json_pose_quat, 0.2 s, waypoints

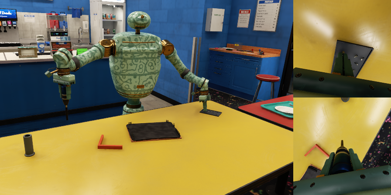R 503 -559 267, 0 0 -100, -76 -65 0, 36. L 346 466 26, 14 11 -98, -60 80 0, 2. Base. Camera 1794 -624 661, -88 36 -30, 37 93 3
{"right": {"position": [0.503, -0.559, 0.267], "rotation": [0.001, 0.909, -0.417, 0.000], "gripper": 0.036}, "left": {"position": [0.346, 0.466, 0.026], "rotation": [0.084, -0.313, 0.946, 0.028], "gripper": 0.002}, "base": [0.000, 0.000, 0.000]}

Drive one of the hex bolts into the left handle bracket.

{"right": {"position": [0.502, -0.559, 0.268], "rotation": [0.001, 0.909, -0.417, 0.001], "gripper": 0.000}, "left": {"position": [0.349, 0.453, 0.049], "rotation": [0.079, -0.322, 0.943, 0.020], "gripper": 0.000}}
